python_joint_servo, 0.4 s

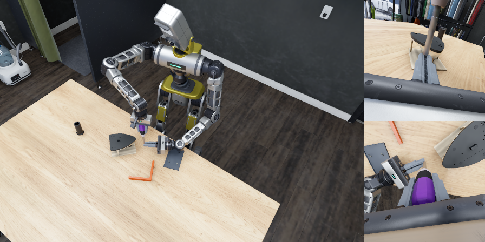R joints 102 20 -108 88 102 -77 54, 470 -59 973, 0 1 -100, 18 -98 -1, 32. L joints 16 11 -34 70 120 -44 73, 466 -49 833, 34 -94 -1, -94 -34 -1, 2. Torso joints 437. Base. Camera 1326 433 2222, -62 -19 -76, -35 94 5
right.servo_j([1.775, 0.347, -1.884, 1.528, 1.777, -1.340, 0.951])
right.gripper.move(0.032)
left.servo_j([0.271, 0.194, -0.590, 1.230, 2.094, -0.767, 1.275])
left.gripper.move(0.002)
torso.move(0.437)
base.move(0.000, 0.000, 0.000)

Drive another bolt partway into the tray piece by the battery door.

right.servo_j([1.774, 0.347, -1.886, 1.533, 1.772, -1.336, 0.954])
right.gripper.move(0.000)
left.servo_j([0.267, 0.191, -0.585, 1.230, 2.099, -0.772, 1.268])
left.gripper.move(0.016)
